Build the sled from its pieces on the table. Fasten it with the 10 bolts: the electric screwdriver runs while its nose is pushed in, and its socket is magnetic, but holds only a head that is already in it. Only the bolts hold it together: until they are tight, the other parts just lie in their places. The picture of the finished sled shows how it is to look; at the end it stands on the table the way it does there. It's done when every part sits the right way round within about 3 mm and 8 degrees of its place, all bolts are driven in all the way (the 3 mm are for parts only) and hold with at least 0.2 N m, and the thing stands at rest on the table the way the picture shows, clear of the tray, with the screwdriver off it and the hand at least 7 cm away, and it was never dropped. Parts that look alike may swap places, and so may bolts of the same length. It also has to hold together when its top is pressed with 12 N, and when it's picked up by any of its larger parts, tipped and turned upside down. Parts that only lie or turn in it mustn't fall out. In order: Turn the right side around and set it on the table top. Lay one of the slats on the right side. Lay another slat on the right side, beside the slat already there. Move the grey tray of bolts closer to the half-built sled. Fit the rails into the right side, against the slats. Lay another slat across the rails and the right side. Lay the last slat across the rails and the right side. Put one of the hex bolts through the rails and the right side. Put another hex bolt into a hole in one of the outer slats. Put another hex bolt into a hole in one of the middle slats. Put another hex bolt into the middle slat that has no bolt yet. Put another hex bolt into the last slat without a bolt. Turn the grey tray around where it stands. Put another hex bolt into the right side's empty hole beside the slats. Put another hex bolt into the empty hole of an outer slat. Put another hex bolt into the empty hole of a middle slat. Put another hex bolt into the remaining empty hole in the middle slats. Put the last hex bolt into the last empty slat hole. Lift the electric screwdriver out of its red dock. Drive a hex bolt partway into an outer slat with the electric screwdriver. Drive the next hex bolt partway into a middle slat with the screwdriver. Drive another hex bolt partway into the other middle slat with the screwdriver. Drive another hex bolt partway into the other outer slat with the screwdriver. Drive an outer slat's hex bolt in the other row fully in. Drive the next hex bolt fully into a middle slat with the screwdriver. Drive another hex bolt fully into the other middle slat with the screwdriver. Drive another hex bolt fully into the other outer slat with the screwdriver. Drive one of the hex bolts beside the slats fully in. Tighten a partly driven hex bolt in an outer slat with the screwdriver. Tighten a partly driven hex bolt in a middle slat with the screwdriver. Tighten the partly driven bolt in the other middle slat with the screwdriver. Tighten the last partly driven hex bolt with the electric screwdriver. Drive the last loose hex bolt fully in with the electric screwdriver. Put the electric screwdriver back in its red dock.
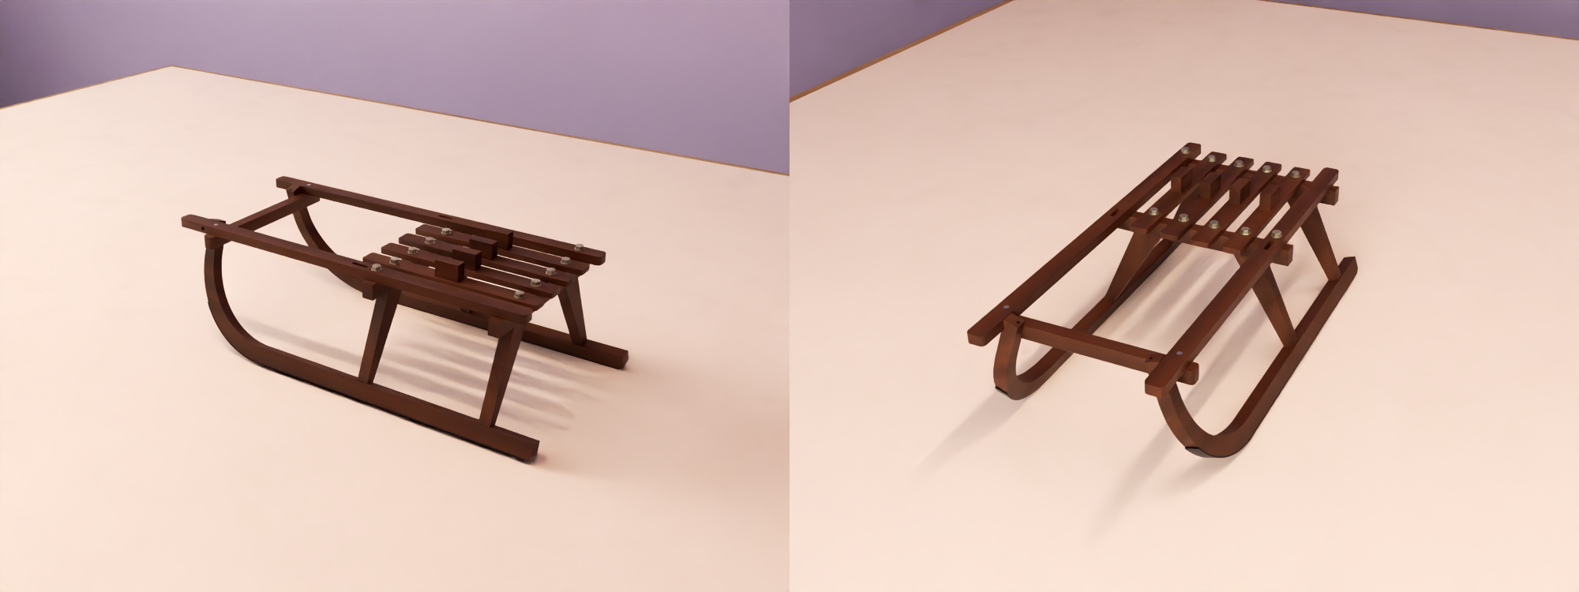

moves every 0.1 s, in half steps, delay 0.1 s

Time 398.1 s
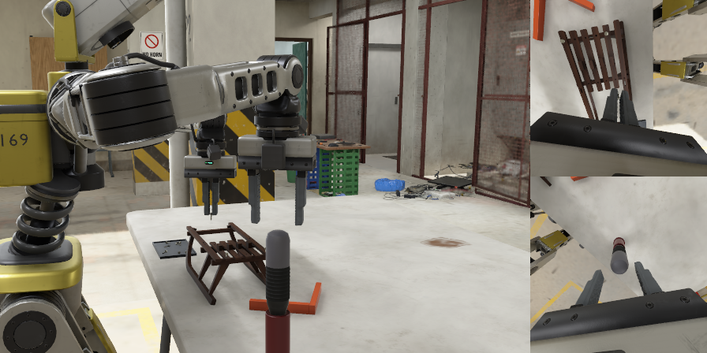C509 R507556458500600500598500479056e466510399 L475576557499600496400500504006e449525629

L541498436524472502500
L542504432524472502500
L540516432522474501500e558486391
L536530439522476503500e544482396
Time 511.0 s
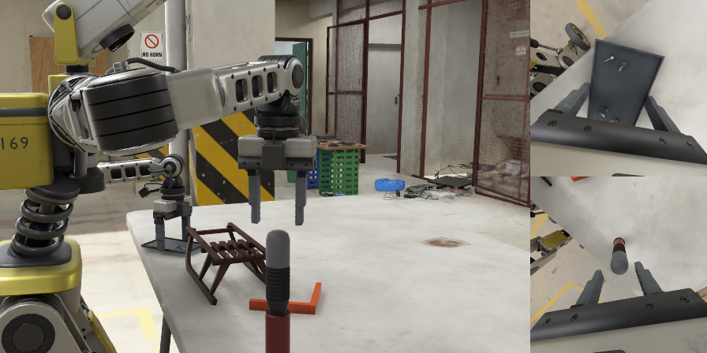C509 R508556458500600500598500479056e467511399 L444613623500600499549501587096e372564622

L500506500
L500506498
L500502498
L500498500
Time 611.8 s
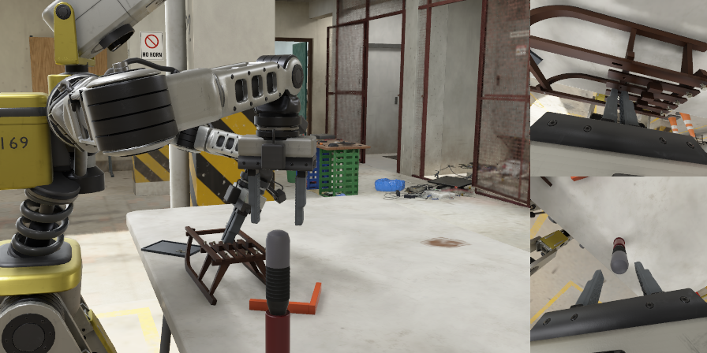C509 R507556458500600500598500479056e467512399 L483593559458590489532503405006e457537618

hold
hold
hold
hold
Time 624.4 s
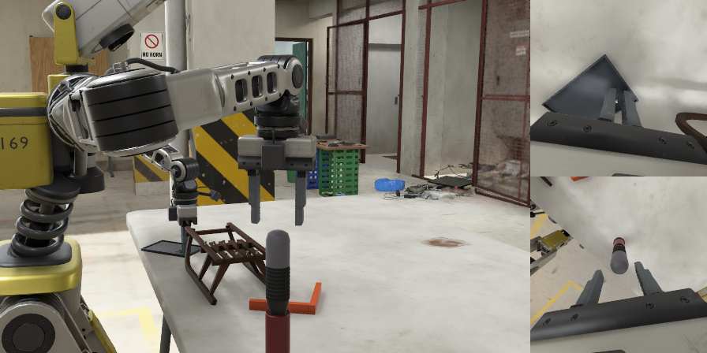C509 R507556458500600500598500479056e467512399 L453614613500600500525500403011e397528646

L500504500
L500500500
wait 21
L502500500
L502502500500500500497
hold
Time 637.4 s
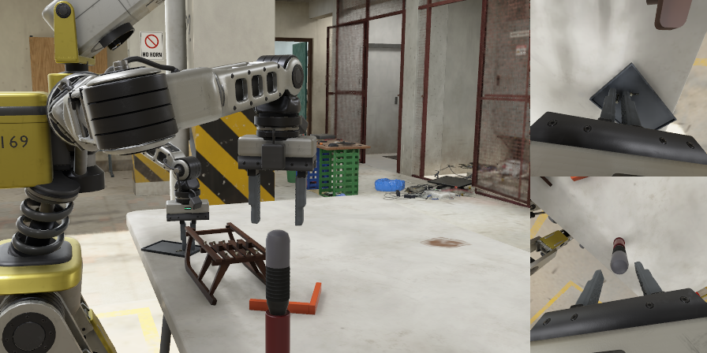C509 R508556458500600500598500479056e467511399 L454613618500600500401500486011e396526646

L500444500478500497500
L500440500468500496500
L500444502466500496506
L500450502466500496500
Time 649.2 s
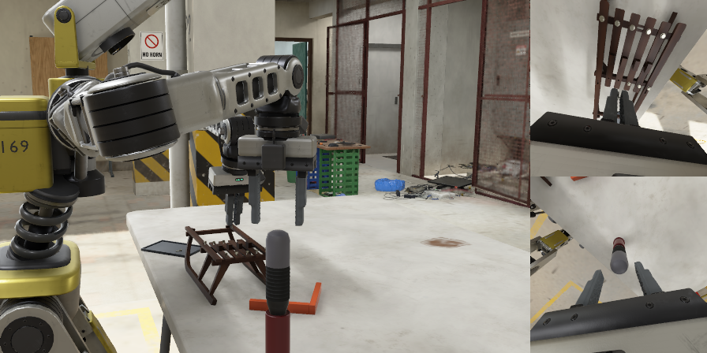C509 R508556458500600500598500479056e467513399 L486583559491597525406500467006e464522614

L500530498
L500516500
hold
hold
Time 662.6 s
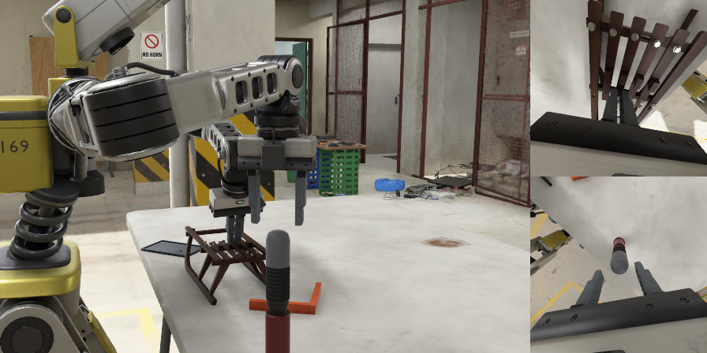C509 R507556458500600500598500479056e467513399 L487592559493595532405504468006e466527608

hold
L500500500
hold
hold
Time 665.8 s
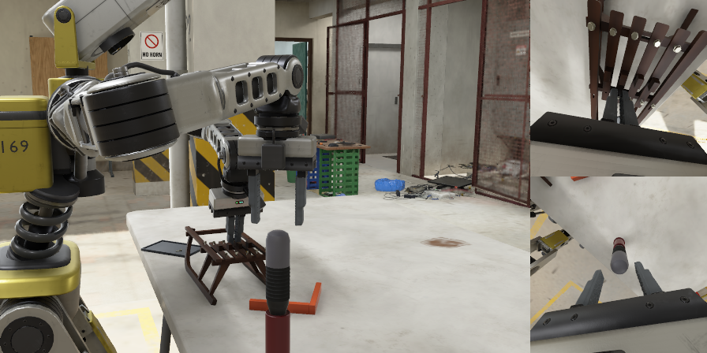C509 R507556458500600500598500479056e467513399 L487592559493595532405504468006e466527608

hold
hold
hold
hold
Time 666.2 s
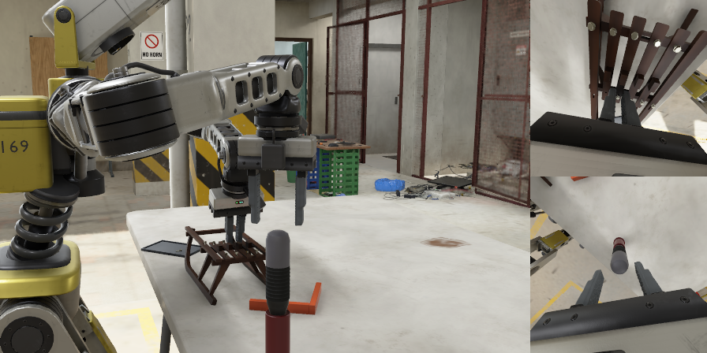C509 R507556458500600500598500479056e467513399 L487592559493595532405504468011e466527608

hold
hold
hold
hold
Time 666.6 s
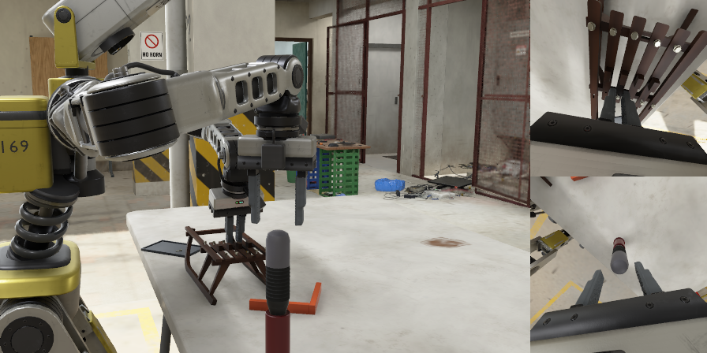C509 R507556458500600500598500479056e467513399 L487592559493595532405504468011e466527608

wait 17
L500496500
L500482500500502500500
L500464502498504500500
L496448507490512498500
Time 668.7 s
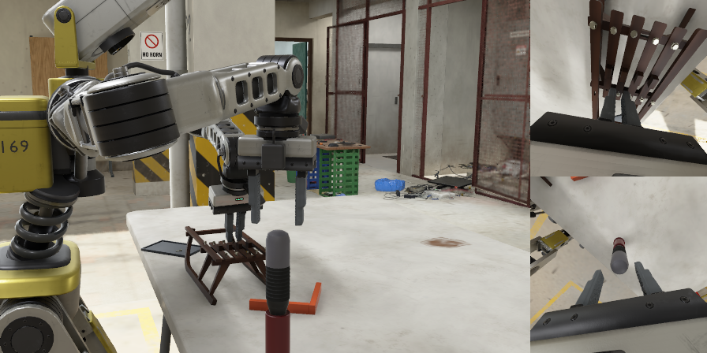C509 R508556458500600500598500479056e467513399 L487590559493595532405504469011e466526608

L490442516481522495500
L479454528476526496500
L472472538476528496500
L471488542476528498500
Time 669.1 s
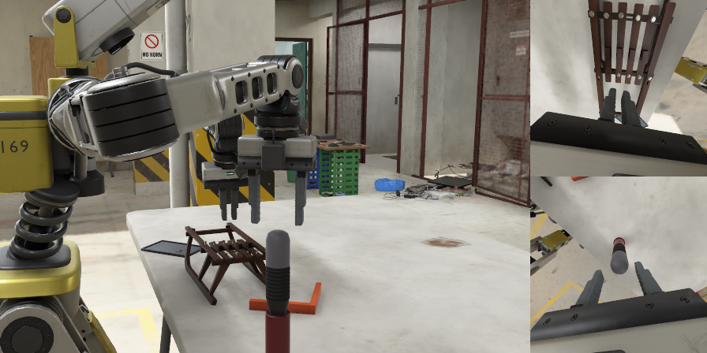C509 R507556458500600500598500479056e467513399 L483579563501598518401504485011e460520619

L471498544477526501500
L471504542477526502500
L470506540477528502500
L472506538477528502500
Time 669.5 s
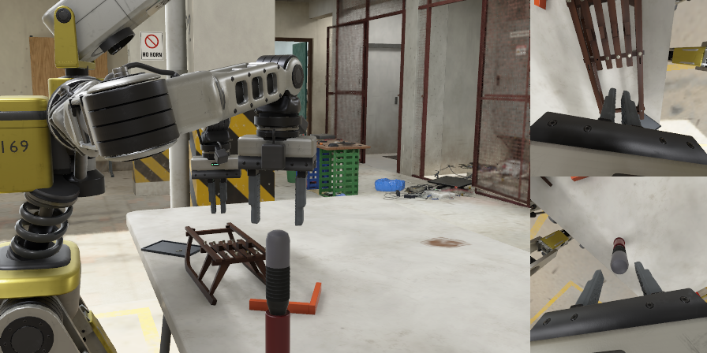C509 R508556458500600500598500479056e467513399 L476579574503600497400503508011e438522638

L474506539476526504506
L472508538476528506500
L474508539478528507500
L476506537478528507500
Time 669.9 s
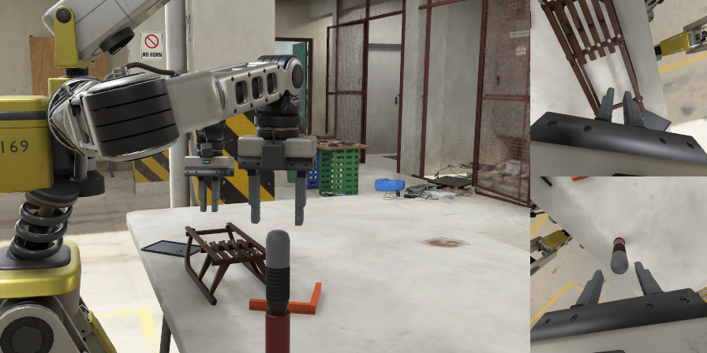C509 R507556458500600500598500479056e467513399 L471580581498598481403503526017e424523643

L476506537477528509500
L474506537479528511500
L474508537481528512500
L474508537481526512500
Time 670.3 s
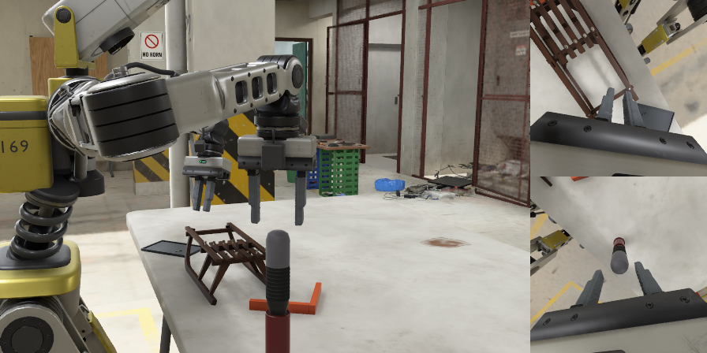C509 R507556458500600500598500479056e467513399 L465581590485593466411502545017e413524646

L474506539480526514500
L476506539480528516500
L476506539482528516500
L476506539484528517500
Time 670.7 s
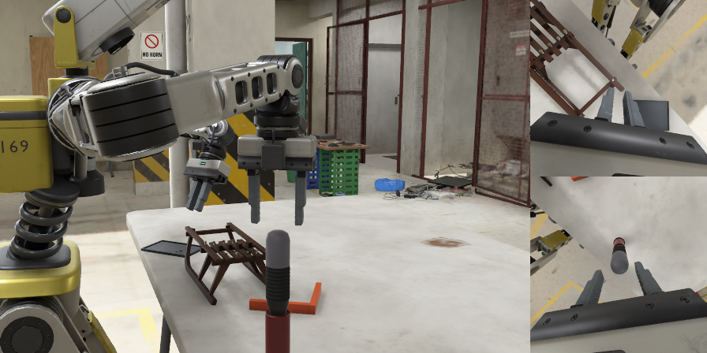C509 R507556458500600500598500479056e467513399 L460583598468584457421502562017e410525646

L476508539484528517500
L476512539485528519500
L476516539485528519500e528508495
L479522536487528519500
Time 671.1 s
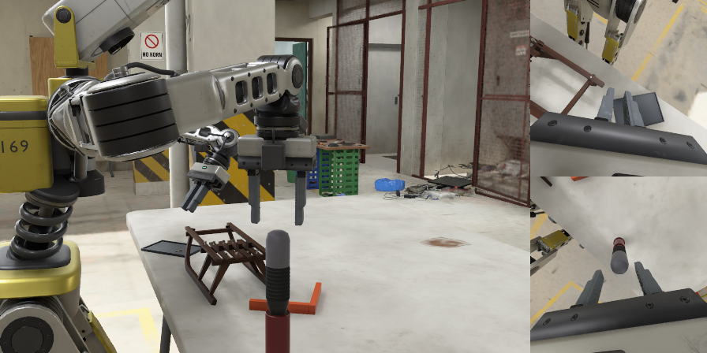C509 R507556458500600500598500479056e467513399 L454585607448573456436501577017e413527646

L482530533489528520500
L483542527489528520500
L489550520491528520500
L493556513490526522500e563528470
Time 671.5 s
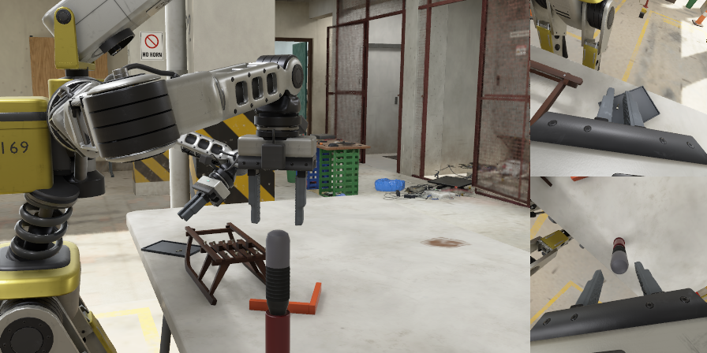C509 R507556458500600500598500479056e467513399 L450592614429559462453501588017e421531643

L496558507493524521500e568520465
L499552504497518514500
L500544502499512506500e535520476
L500534502
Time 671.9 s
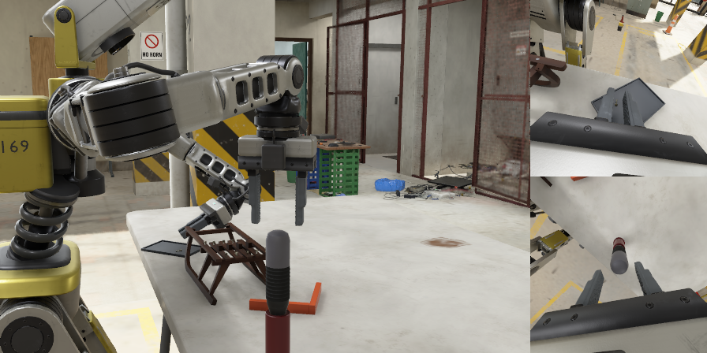C509 R508556458500600500598500479056e467513399 L450604615417547471468500595017e435538636

L502526500
L500514500
L500504500500500500500
hold
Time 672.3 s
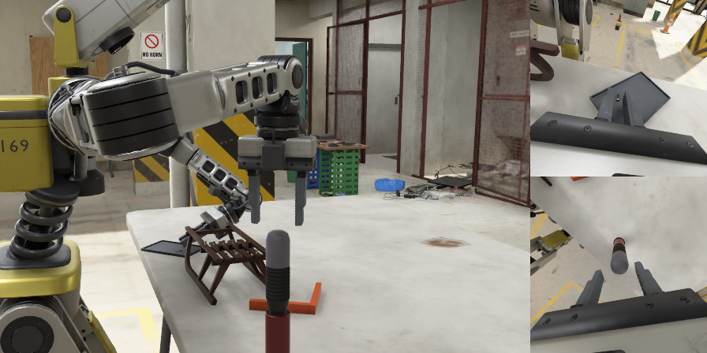C509 R507556458500600500598500479056e467513399 L450609615416547473469500595017e438540634

hold
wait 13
L500502500500498500496
L498506501500496500500
L498510501
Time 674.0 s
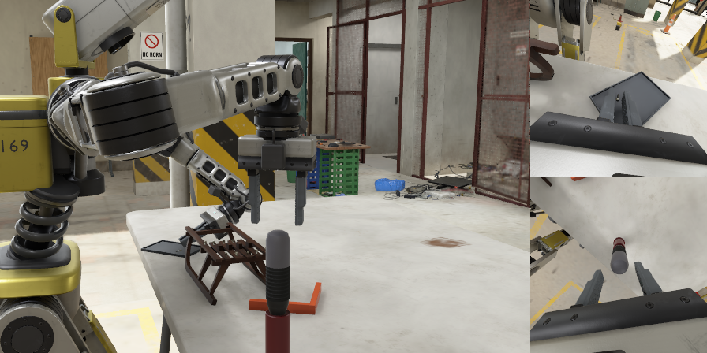C509 R507556458500600500598500479056e467512399 L450609615417547472468500595013e438540634

L498510501
L498510501
L496510501
L496508499500500500503
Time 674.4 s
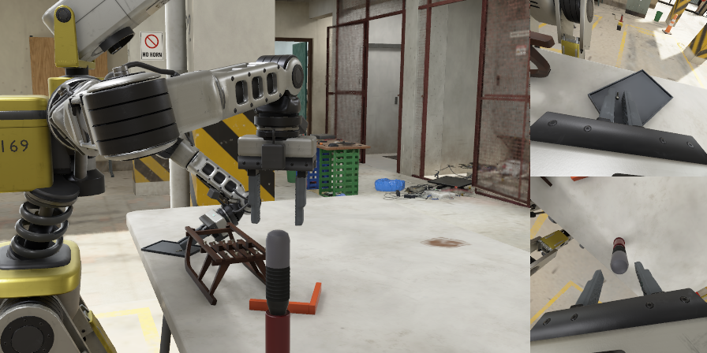C509 R507556458500600500598500479056e467512399 L449611616417547471467500595013e437541633

L498504500
L498504500
L498504500500500500495
L498504500
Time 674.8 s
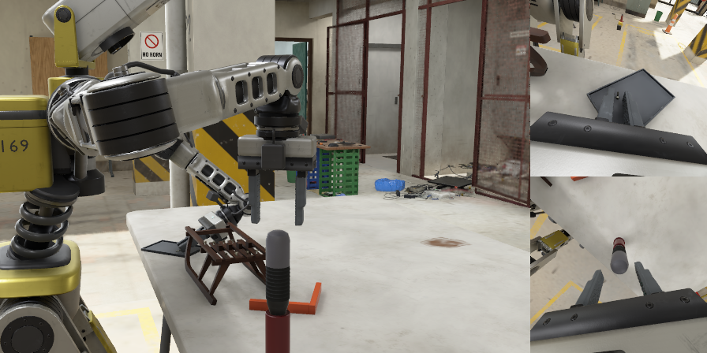C509 R507556458500600500598500479056e467512399 L448613616417547471467501595011e437542633

L496504499
L500500500
hold
hold
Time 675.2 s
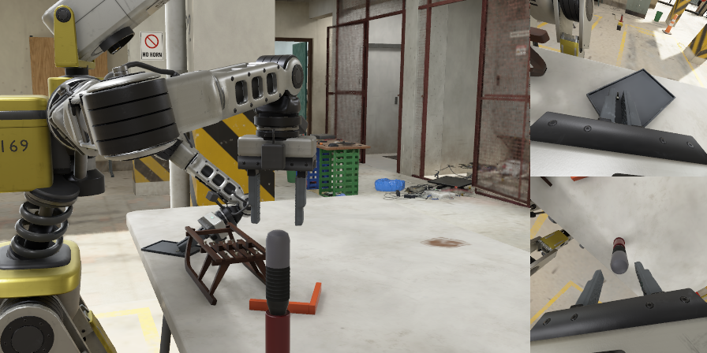C509 R507556458500600500598500479056e467512399 L448613616417547471467500595011e437542633

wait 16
L500500500500500500497
L500502500
L500502500500500500497
hold
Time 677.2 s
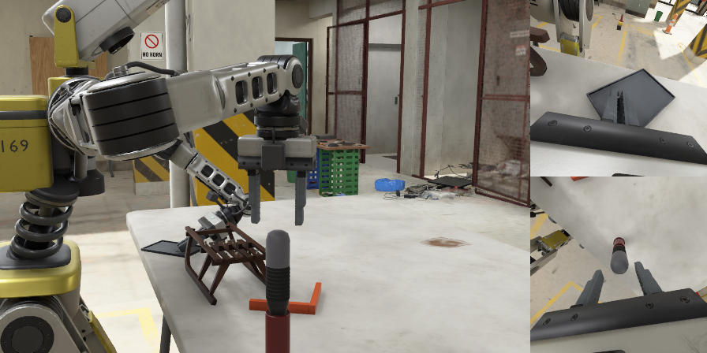C509 R507556458500600500598500479056e467512399 L448613616417547471467500595007e437542633

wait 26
L500494498
L500476498500498498500
L500454498504492493500
L501438496506482485500
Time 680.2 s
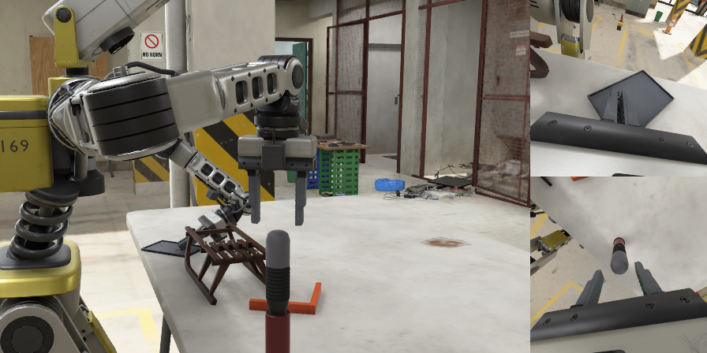C509 R508556458500600500598500479056e467513399 L448610615417547471467500594006e436541634

L501430494509476480500
L507430489510474478500
L510436484512474478500
L516444477514474479500
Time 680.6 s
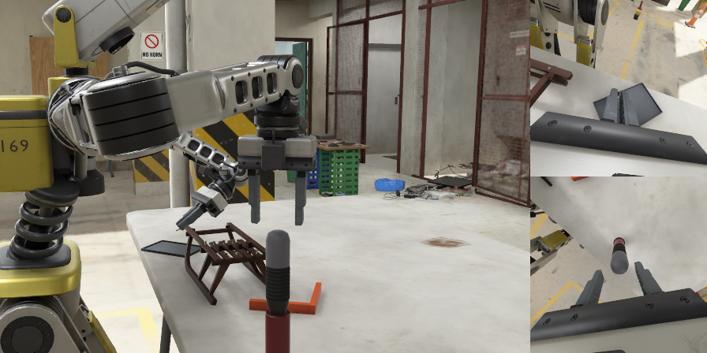C509 R507556458500600500598500479056e467512399 L449594614433563461450500587006e420528644

L522454470514474479500
L528464464515472481500
L530474460515472481500
L531482458517474482500
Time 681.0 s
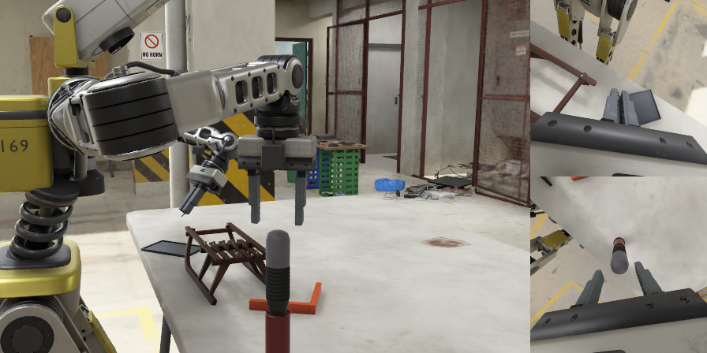C509 R507556458500600500598500479056e467512399 L454585608450575458435500576006e414524646

L533488457519474482500
L533490457518474484500e502484500
L533490457518474484500
L533492457520474484500
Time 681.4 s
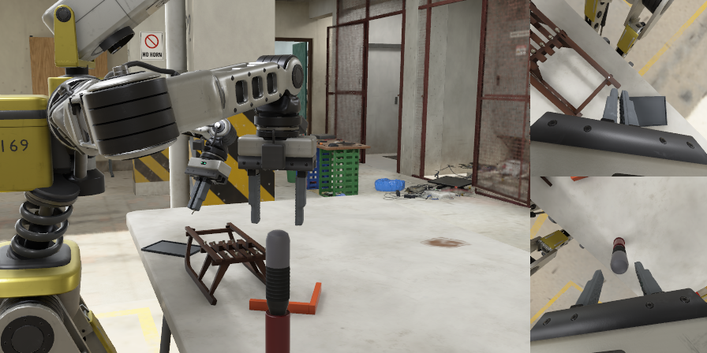C509 R508556458500600500598500479056e467512399 L461582598469587461422500562006e412521646

L533492459522474485500
L533488459522472487500
L535486459521472489500
L535488459523474489500
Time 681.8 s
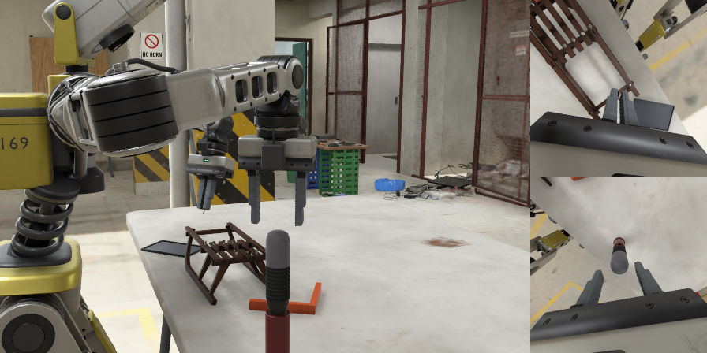C509 R507556458500600500598500479056e467512399 L469579588487596474409500542006e420519645

L535490457525474490500e565482479
Re500508500 L533490457525472492500
L535492457524472494500e581480462
Re500510500 L537490458524474496500
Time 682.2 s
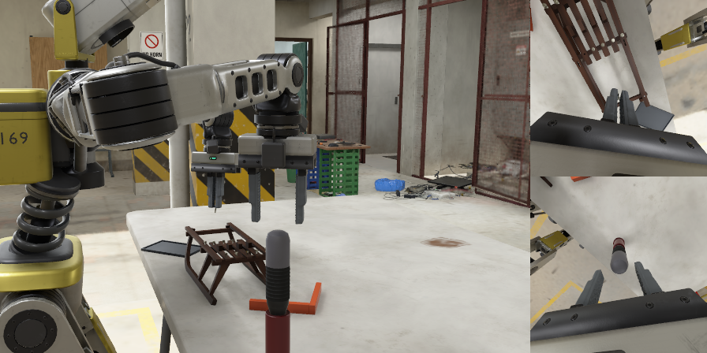C509 R508556458500600500598500479056e467511399 L476577579497599489403500526006e432517641

L540488454526474496500e589474442
L539496450525474498500
L541504450525474498500
L539524452525474498500
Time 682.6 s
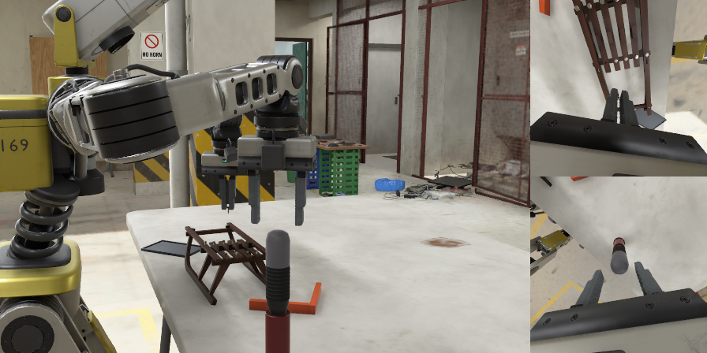C509 R508556458500600500598500479056e467513399 L485576569500600508400499506006e451512628

L532540463525476500500
L520548478520480501500
L508546492512486501500
L502536499
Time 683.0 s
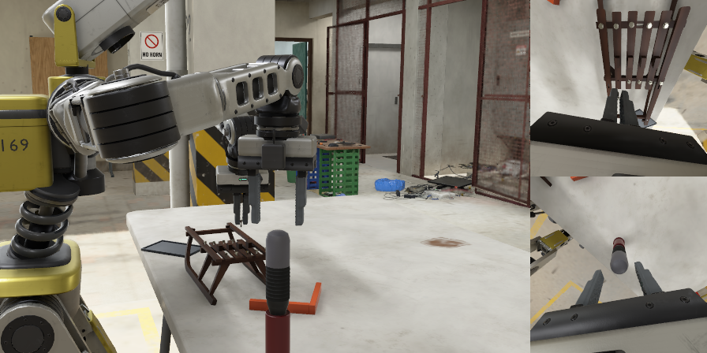C509 R508556458500600500598500479056e467513399 L491583561496597526401499488006e465515611

L500524498
L500510500500500500500
L500502500
hold
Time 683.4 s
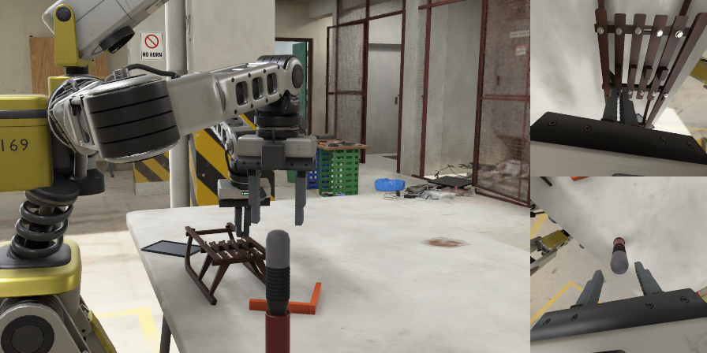C509 R507556458500600500598500479056e467513399 L492589561495596528401500485006e466518609

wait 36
L502502500
L502506500
L502508500
L500506500
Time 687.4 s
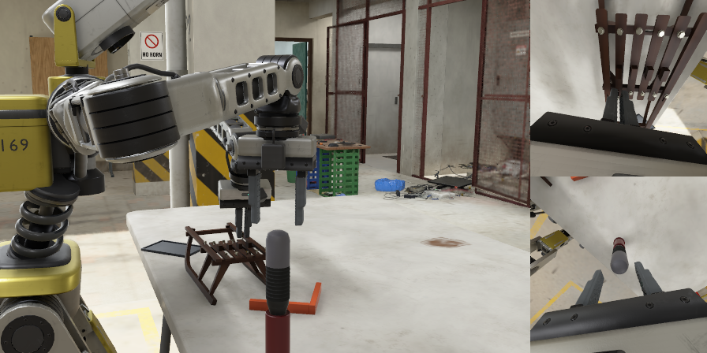C509 R507556458500600500598500479056e467513399 L492590561495596528401500485006e466518609

hold
hold
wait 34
L500502500502500500500
L500504500501498502500
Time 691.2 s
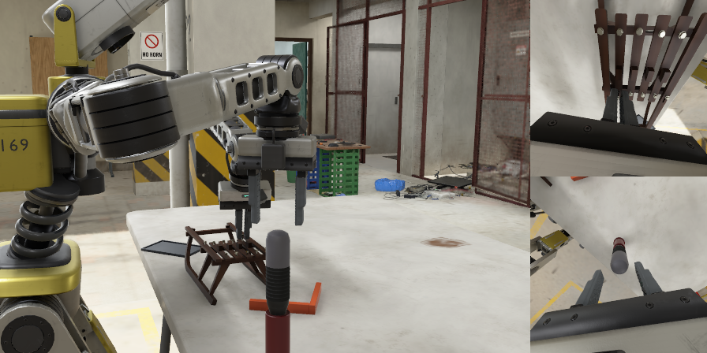C509 R507556458500600500598500479056e467513399 L492590561495596528401500485006e466518609

L500504500
L500504500
L500504500
L500504500
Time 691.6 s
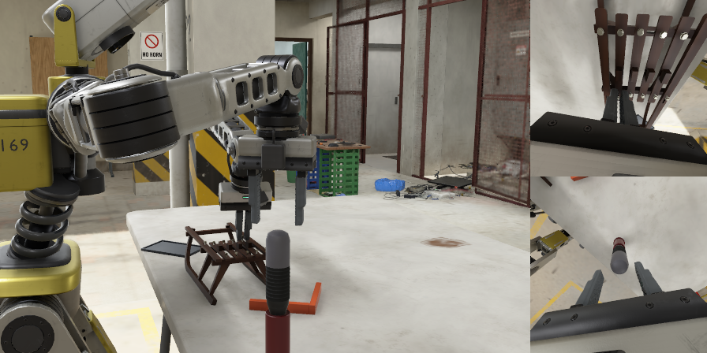C509 R507556458500600500598500479056e467513399 L492591561494596528401499484006e467519609

L500504500
L500504500
L500504500
L500504500
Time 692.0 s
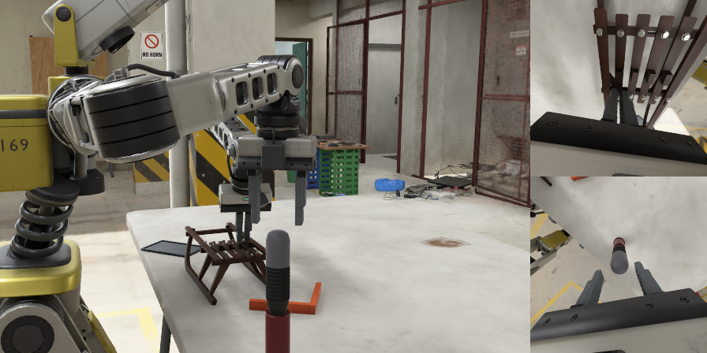C509 R507556458500600500598500479056e467513399 L492592561494596528401499484006e467519609

L500504500
L500504500
hold
L500500500
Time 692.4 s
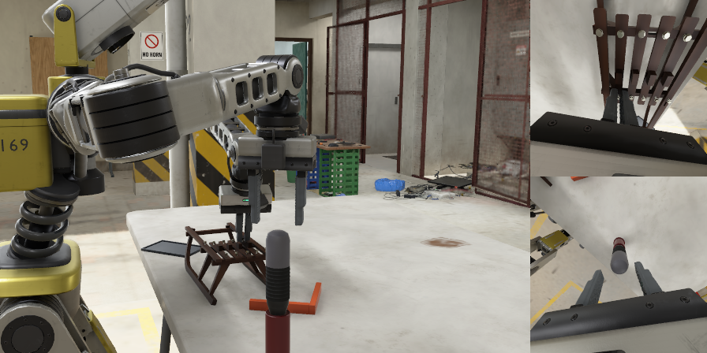C509 R507556458500600500598500479056e467513399 L492592561494596528401499484006e467520608

hold
hold
hold
hold
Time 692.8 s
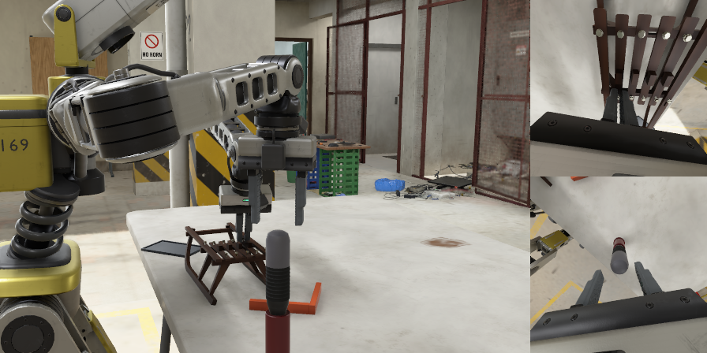C509 R507556458500600500598500479056e467513399 L492592561494596528401499484006e467520608

hold
hold
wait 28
L500500500497502497500
L499500498493504494500
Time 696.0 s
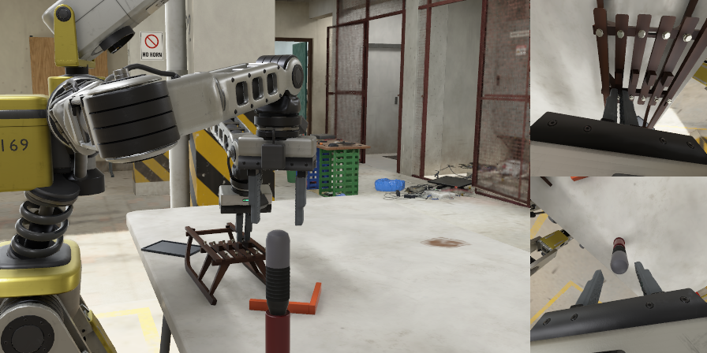C509 R508556458500600500598500479056e467513399 L492592561495596527401499485006e466520609

L498500500495502495500
L500502500
hold
hold
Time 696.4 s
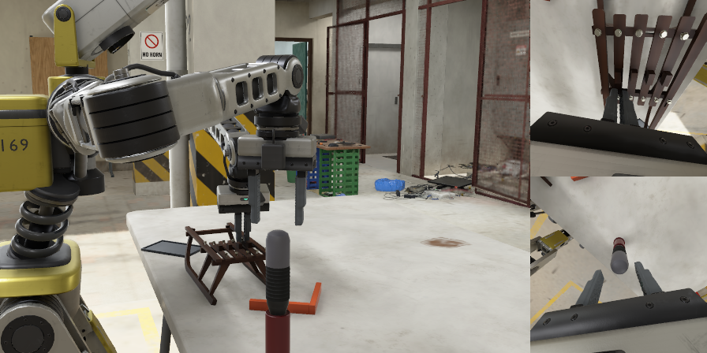C509 R507556458500600500598500479056e467513399 L492592561498597525401501486006e466520611

hold
hold
hold
hold
